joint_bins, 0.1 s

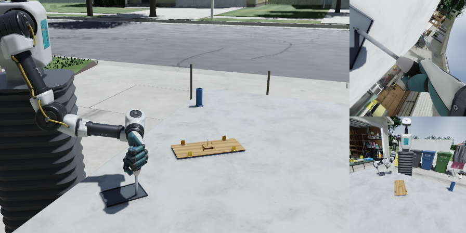R joints 14 10 67 -63 -85 5, 383 -485 153, -62 -75 -23, 79 -58 -22, 0, tips 35 64 102, 20 38 67, 6 36 68, -9 32 63, -23 34 57. Torso joints 430. Base. Camera 470 -1457 692, 8 93 -35, 100 -9 -1

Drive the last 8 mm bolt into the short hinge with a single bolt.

122 129 136 128 134 124 0 128 128 128 128 128 128 128 128 128 128 128 128 128 128 128 128 128 128 128
